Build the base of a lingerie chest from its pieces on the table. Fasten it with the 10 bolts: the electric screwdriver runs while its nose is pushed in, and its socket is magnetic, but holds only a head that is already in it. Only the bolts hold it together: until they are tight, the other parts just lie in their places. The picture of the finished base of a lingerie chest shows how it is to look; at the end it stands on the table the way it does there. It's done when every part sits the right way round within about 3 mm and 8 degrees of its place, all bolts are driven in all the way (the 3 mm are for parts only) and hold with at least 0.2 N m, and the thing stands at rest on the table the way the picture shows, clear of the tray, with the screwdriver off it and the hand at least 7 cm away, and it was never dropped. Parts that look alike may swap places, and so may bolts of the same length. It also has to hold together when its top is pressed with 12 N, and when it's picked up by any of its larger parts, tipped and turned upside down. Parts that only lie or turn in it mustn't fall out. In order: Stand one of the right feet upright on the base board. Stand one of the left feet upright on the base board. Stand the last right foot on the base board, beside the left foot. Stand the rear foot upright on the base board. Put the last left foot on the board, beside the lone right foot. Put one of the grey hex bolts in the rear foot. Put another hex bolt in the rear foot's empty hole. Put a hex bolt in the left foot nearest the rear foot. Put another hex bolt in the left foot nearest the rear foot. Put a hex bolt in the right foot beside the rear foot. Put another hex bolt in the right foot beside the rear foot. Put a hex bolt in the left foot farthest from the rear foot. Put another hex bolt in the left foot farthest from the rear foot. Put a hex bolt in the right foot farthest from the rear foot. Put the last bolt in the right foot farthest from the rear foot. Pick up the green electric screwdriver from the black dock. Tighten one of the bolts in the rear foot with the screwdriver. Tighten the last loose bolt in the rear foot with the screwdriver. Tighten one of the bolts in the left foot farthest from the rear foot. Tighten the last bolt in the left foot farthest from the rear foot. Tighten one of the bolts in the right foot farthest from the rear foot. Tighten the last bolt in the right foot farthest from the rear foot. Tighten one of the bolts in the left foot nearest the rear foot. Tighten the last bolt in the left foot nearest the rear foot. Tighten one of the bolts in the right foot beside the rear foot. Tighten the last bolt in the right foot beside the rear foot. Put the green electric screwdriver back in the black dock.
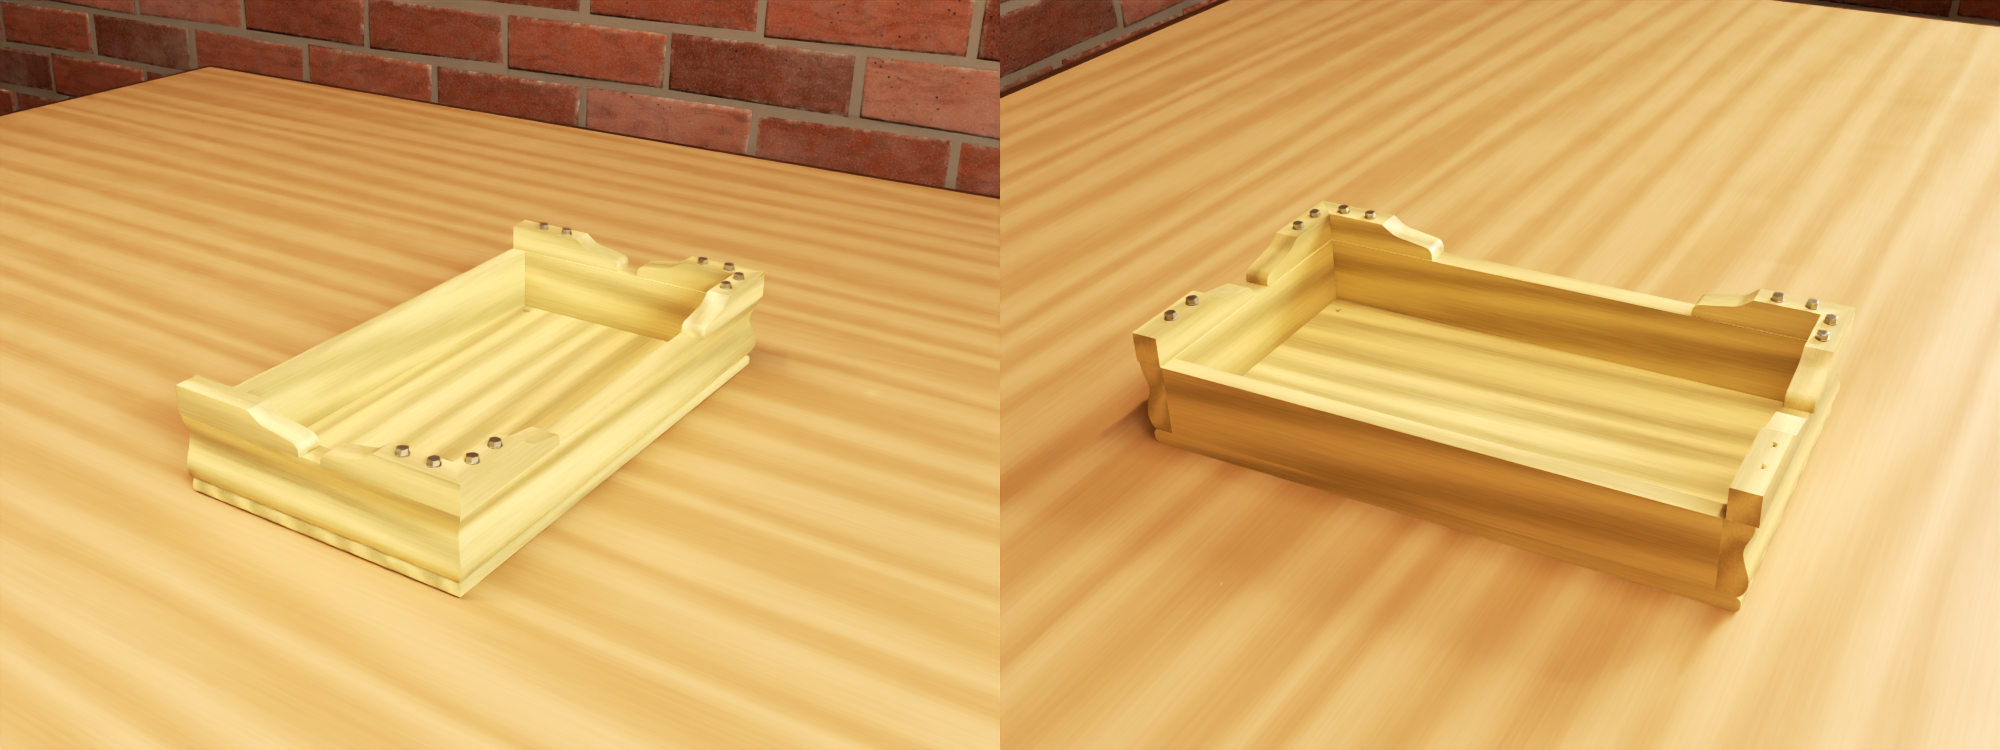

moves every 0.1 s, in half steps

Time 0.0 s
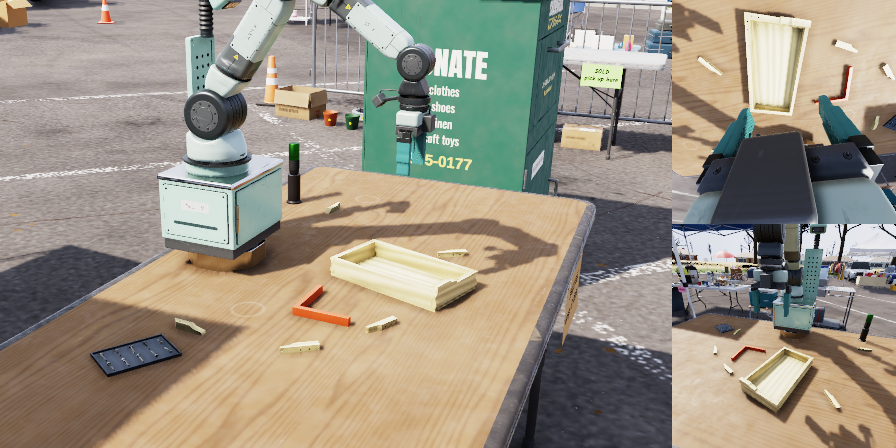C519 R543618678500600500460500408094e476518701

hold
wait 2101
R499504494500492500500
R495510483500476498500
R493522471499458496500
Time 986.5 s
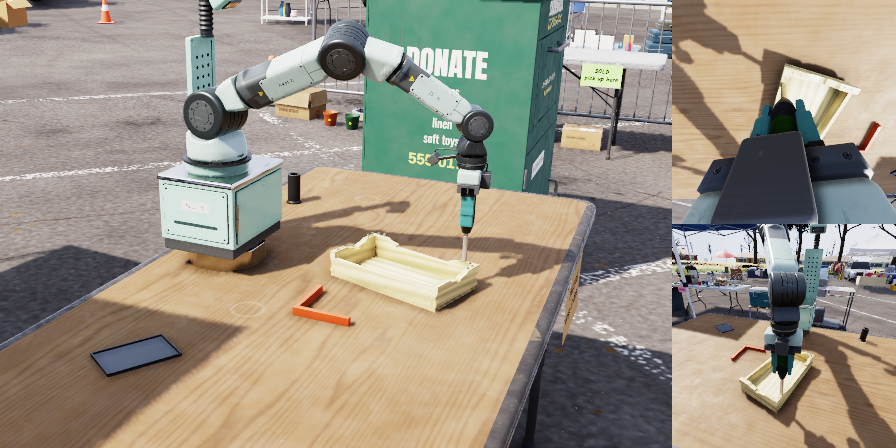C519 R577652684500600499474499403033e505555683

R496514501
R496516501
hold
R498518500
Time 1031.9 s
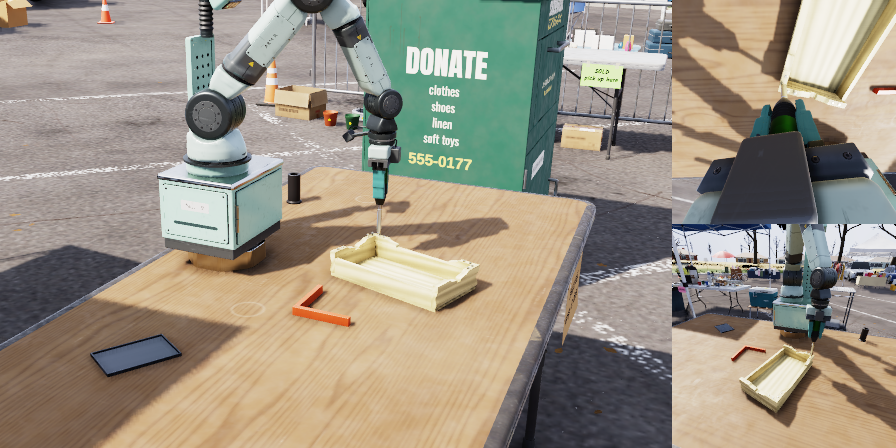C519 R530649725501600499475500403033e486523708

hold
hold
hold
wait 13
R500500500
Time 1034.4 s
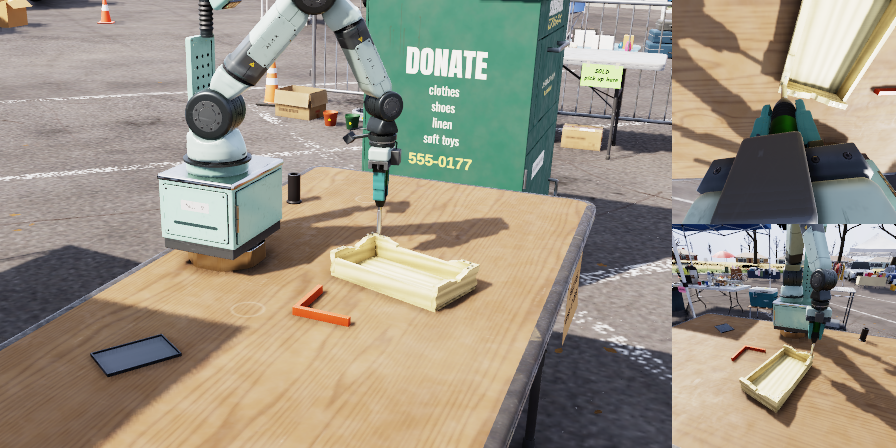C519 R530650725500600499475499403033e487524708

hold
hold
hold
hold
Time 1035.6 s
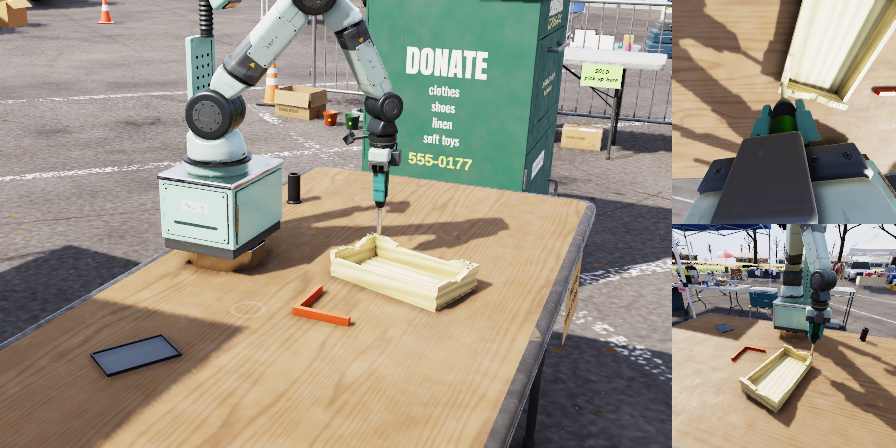C519 R530651725500600500475500403033e487525708

hold
hold
hold
R500508498
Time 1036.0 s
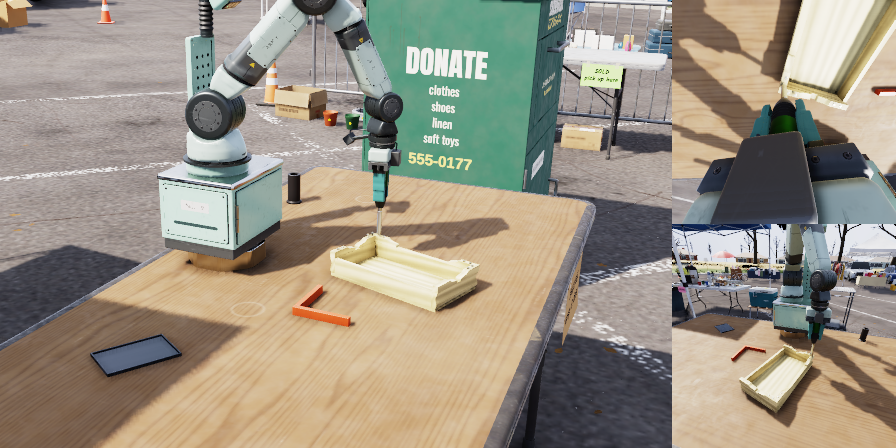C519 R530651725500600500475500403033e487525708

hold
hold
R500506500
hold
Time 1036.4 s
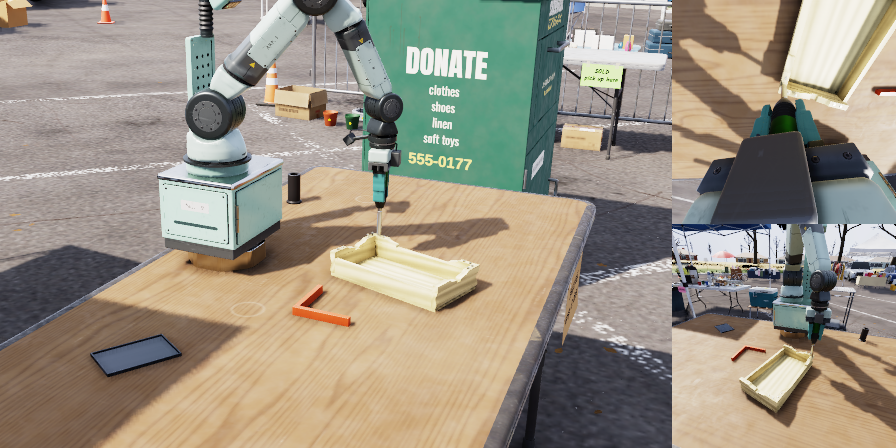C519 R530651725500600500475500403033e488525708

hold
hold
hold
R500506500
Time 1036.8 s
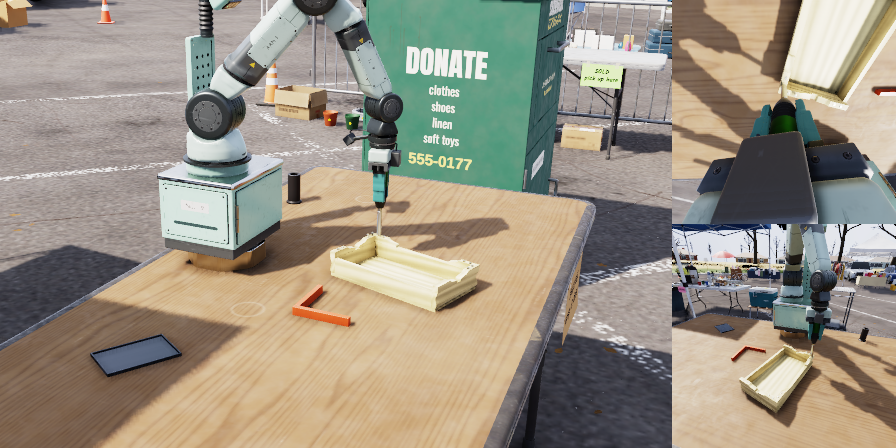C519 R530651725500600500475500403033e488525708

hold
hold
hold
R500506500
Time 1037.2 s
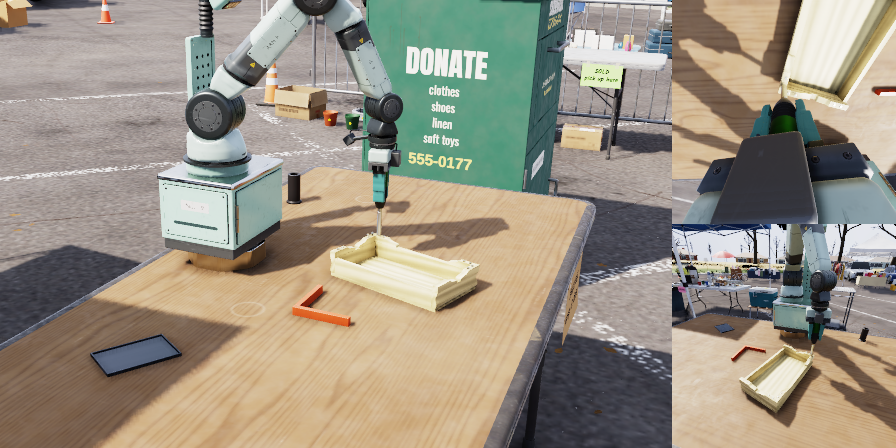C519 R530651725500600499475500403033e488525708

R500508498
hold
R500510498
R498510500
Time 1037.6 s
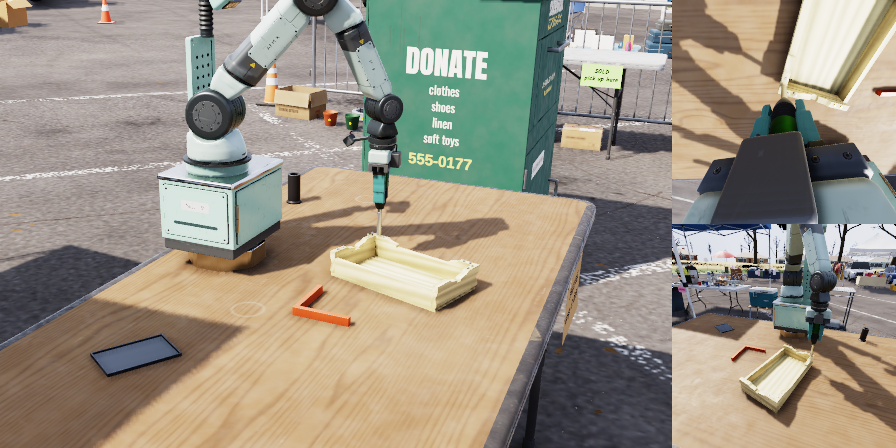C519 R530652725500600500475500403033e488525708

hold
R500510500
hold
R500512498
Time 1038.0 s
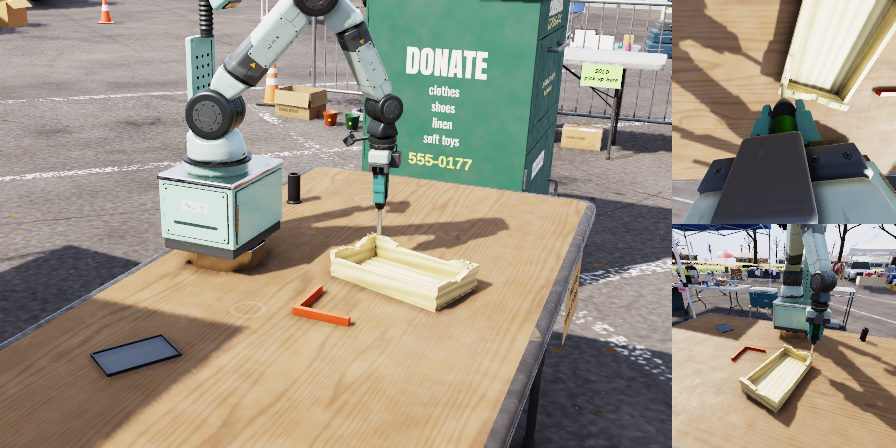C519 R530652725500600499475500403033e488525708

hold
R500512500
R500514500500500498500
hold
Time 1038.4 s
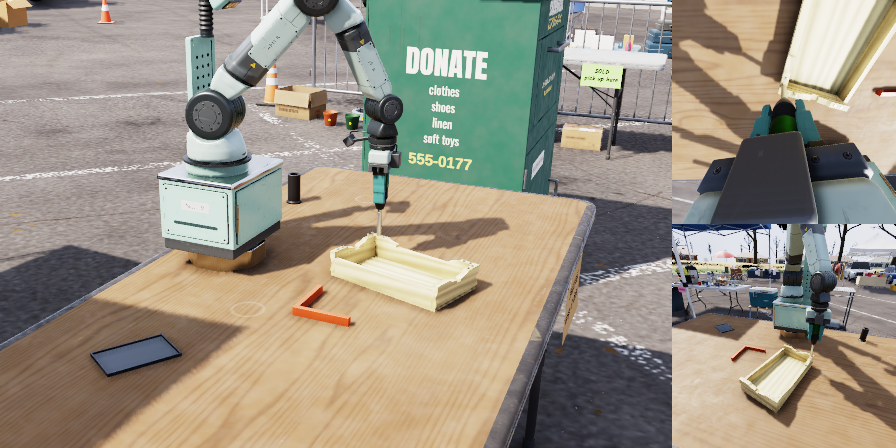C519 R530652725500600499475500403033e488525709

hold
hold
hold
hold
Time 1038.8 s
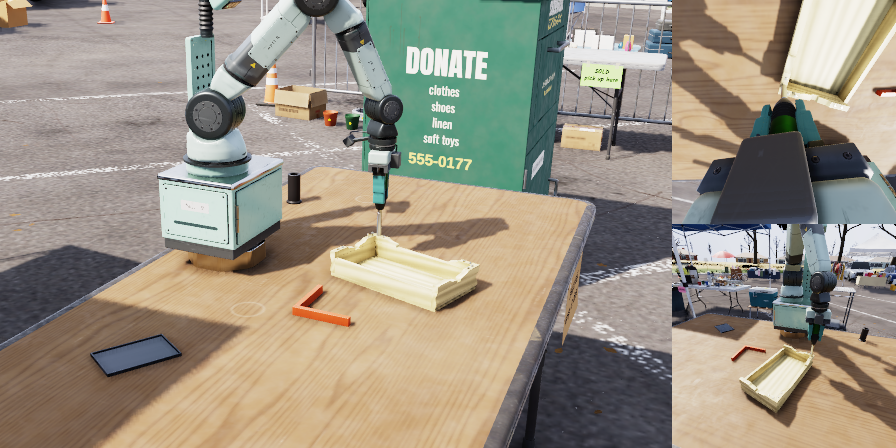C519 R530652725500600500475500403033e488525709

hold
R500514498
hold
R498514498
